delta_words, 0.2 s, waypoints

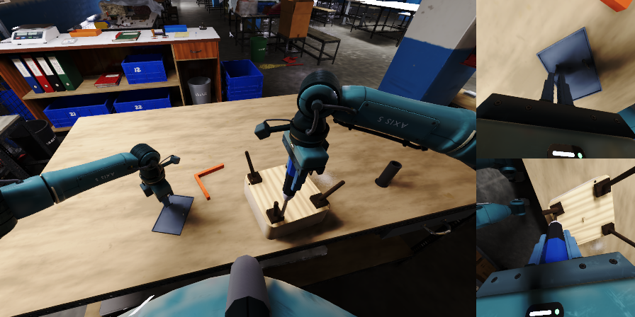R 130 351 305, 0 100 0, -14 0 99, 31. L -251 572 397, 1 100 1, 66 0 -75, 8. Base. Head 2 43. Camera 611, 0 68 73, 100 0 0

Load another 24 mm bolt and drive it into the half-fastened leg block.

R down 5 tipaway 0 close 31 L right 0 open 1 B500500500 E501500
